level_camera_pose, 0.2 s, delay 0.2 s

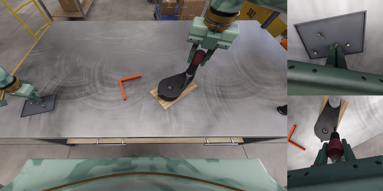R 184 274 299, 1 100 0, 94 0 -34, 34. L -540 506 265, 1 100 0, -99 1 14, 3. Base. Head 0 60. Camera 1281, 0 87 50, 100 0 0
R546568325501600500594500466034 L365627316501600500401501514003 B500500500 E500500

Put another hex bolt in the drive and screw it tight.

R546569325500600500594500466025 L365627316501600500401500514000 E499499
